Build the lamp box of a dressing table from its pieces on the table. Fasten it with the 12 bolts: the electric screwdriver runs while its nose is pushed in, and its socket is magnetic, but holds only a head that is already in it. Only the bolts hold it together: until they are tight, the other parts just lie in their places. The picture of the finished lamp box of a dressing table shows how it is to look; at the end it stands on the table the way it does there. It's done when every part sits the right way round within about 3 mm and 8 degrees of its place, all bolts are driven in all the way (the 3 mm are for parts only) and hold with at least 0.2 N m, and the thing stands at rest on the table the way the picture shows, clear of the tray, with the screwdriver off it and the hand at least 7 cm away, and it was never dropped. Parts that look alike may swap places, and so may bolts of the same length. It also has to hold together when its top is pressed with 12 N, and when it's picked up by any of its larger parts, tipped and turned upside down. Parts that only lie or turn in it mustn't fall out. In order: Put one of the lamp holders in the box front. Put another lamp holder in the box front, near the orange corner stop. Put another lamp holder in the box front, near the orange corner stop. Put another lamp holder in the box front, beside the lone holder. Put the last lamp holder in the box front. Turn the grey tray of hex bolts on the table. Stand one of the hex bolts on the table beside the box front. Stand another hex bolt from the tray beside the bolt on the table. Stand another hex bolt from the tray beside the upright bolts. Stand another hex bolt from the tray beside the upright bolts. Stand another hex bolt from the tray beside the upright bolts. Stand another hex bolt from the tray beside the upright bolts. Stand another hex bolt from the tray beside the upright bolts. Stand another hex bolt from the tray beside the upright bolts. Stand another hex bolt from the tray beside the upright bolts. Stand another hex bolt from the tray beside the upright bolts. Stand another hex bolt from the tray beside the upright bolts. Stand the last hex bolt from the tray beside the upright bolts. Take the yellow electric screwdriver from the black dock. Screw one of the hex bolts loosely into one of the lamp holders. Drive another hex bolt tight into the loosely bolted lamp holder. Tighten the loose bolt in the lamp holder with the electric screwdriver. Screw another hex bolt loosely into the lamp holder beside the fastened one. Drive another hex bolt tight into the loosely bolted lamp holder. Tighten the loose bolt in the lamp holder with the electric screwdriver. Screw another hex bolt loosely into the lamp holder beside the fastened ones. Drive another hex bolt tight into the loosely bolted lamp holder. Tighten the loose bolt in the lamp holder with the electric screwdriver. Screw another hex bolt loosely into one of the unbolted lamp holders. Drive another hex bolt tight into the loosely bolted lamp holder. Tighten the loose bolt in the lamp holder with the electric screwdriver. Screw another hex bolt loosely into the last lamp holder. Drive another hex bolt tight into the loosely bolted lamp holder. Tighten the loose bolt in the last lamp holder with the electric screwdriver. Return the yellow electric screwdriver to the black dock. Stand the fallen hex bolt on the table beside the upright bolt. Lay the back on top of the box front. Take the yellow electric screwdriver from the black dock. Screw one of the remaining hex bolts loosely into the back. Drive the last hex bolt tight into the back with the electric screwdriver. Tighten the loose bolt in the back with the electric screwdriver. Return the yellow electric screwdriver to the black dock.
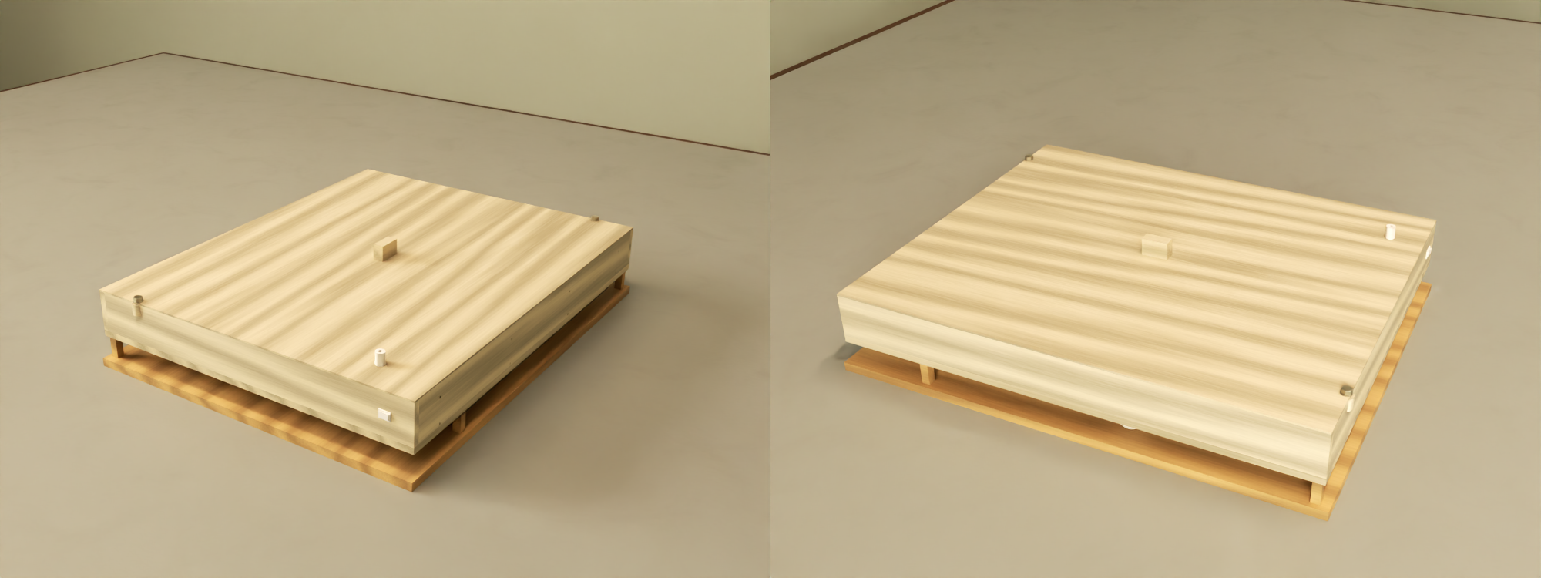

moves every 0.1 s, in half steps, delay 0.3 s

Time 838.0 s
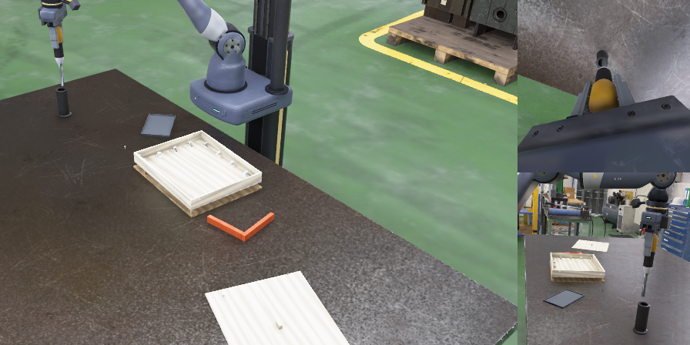C533 R346701744501600499493499400036e424644775

hold
hold
hold
hold
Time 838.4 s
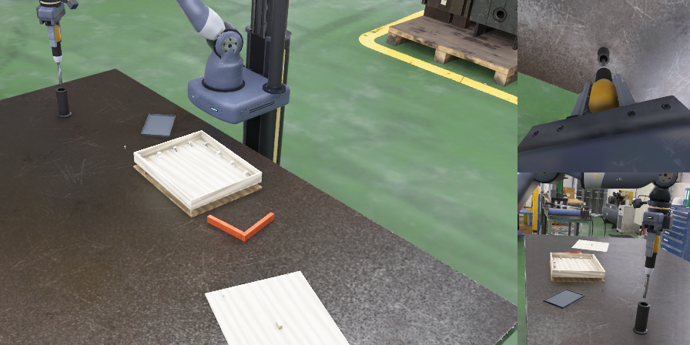C533 R345701745500600500493500400036e423644776

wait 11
R501504502
R501518502
R501530502
R501536502
R504540501
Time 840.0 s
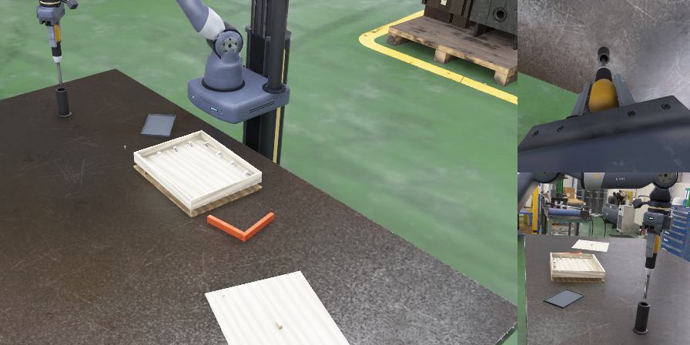C533 R344702745500600500493500400036e423644776

R504542501
R502540500
R501540502
R501540502
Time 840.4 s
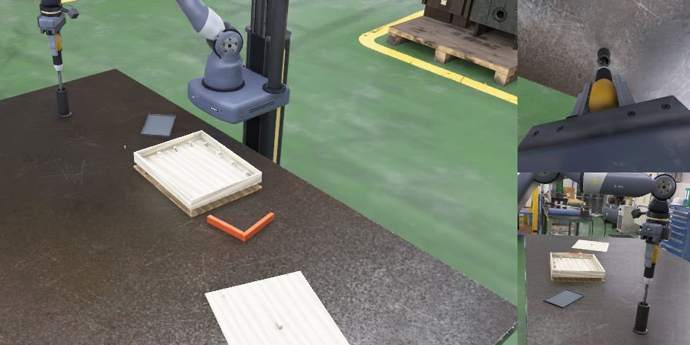C533 R344711745501600500493500400036e423644776

R501540502
R502534500
R504522501
R502514500
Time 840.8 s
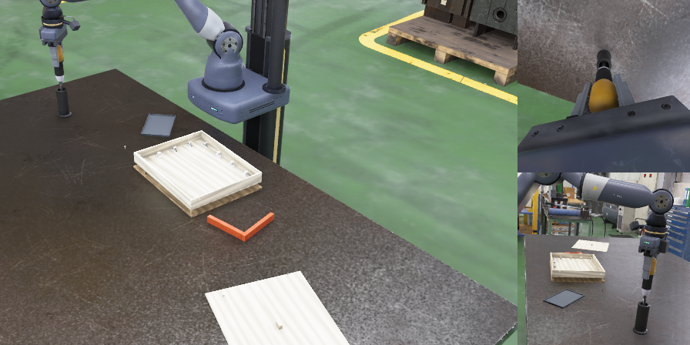C533 R344720745500600500493500400036e421645776

R502514500
R502512500
R502506500
R501502502
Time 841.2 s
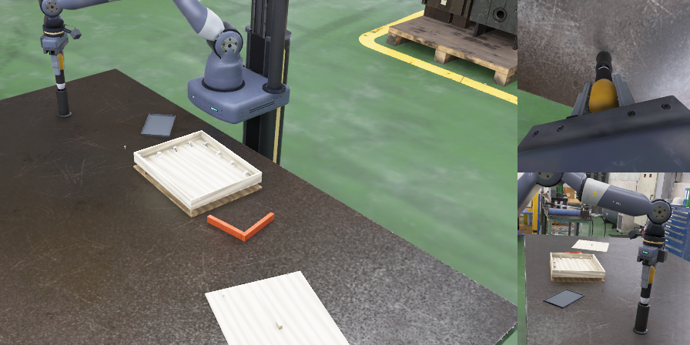C533 R345727745500600500493500400036e420647775

R501502502
R502502500
hold
hold
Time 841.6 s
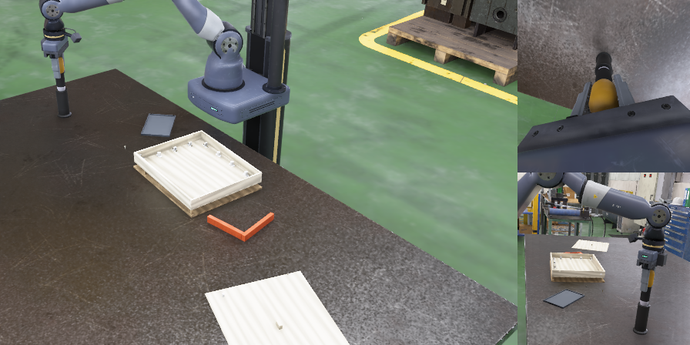C533 R345729745500600500493500400036e420647775

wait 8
R503498503500500500526
R503500503
hold
hold
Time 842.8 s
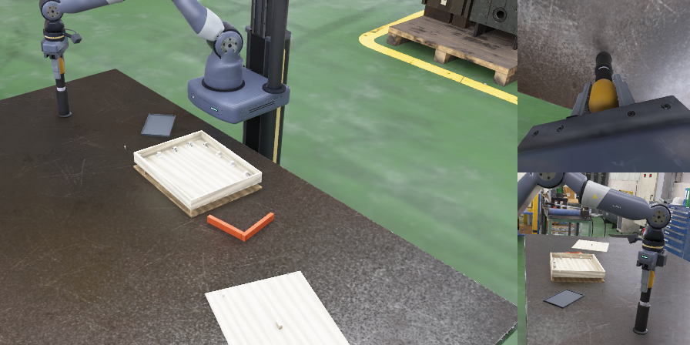C533 R344730745500600500493500400036e420647775

hold
hold
hold
hold
